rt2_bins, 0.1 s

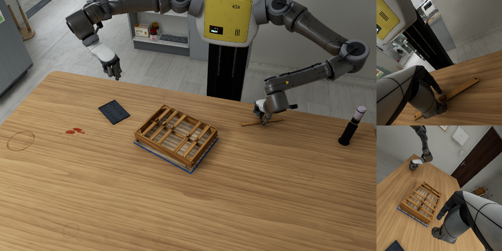R 597 -379 1053, 0 0 -100, 35 94 0, 10, tips 15 32 134, 16 70 135, 7 47 80, -11 44 71. L 419 251 782, 0 0 -100, 88 47 0, 12, tips 15 -30 134, 17 -71 136, 7 -47 80, -11 -43 71. Base. Camera 1480 177 1816, -66 -18 -73, -26 97 -1

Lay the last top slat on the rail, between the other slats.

0 128 128 128 128 128 128 230 128 128 128 128 128 128 128 128 128 128 128 128 128 128 128 128 128 128 233 129 126 128 128 131 128 128 128 128 128 128 128 128 128 128
